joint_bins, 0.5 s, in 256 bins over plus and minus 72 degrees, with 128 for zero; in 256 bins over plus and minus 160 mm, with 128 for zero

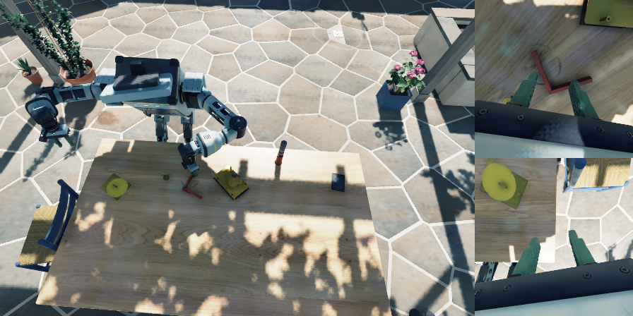R joints 128 76 -71 114 -82 107 -154, 439 -403 1038, 13 1 -99, 24 -97 3, 47. L joints 115 56 -81 113 88 -96 4, 473 273 895, 0 3 -100, 81 59 1, 52. Torso joints 362. Base. Camera 1120 568 2187, -50 -3 -86, -7 100 0

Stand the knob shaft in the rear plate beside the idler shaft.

127 128 127 129 127 127 128 109 128 111 128 126 128 127 83 122 132 128 128 128
